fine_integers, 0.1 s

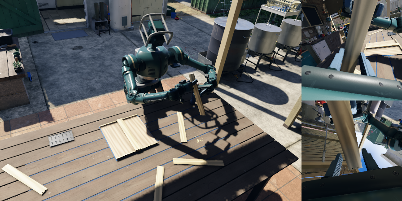R 496 32 334, -34 94 0, -81 -30 -50, 51. L 536 73 243, 35 -94 0, -81 -30 -49, 39. Base. Camera 1409 -844 1104, -67 42 -61, 49 87 6
49626,3195,33362,-15813,5760,10795,5121,53597,7269,24298,12498,-14711,18186,3922,0,0,0

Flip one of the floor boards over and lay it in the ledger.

49565,3488,33362,-15809,5768,10794,5119,53591,7256,24325,12491,-14718,18160,2771,4,25,0
